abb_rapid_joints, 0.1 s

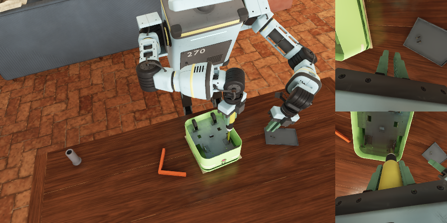R joints 122 15 -91 80 99 -93 36, 531 -41 1041, 0 0 -100, -50 87 0, 36. L joints 76 33 -51 87 78 -92 31, 533 158 886, -7 -38 -92, 19 90 -39, 14. Torso joints 442. Base. Camera 1095 -323 1862, -64 5 -77, 23 97 -13
T_ROB_R: MoveAbsJ [122.1,14.7,-91.5,80.3,99.1,-92.5,35.5], vmax, fine, tool0;
T_ROB_R: g_MoveTo 35.7;
T_ROB_L: MoveAbsJ [76.2,32.7,-50.5,87.3,77.9,-92.1,30.9], vmax, fine, tool0;
T_ROB_L: g_MoveTo 13.7;
Set_torso [441.7];
Set_base [0.0,0.0,0.0];

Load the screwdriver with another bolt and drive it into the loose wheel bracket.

T_ROB_R: MoveAbsJ [122.2,14.7,-91.4,80.2,99.2,-92.7,35.5], vmax, fine, tool0;
T_ROB_R: g_MoveTo 25.7;
T_ROB_L: MoveAbsJ [77.3,33.4,-53.1,88.5,75.6,-92.6,16.8], vmax, fine, tool0;
Set_base [0.0,-0.2,0.0];
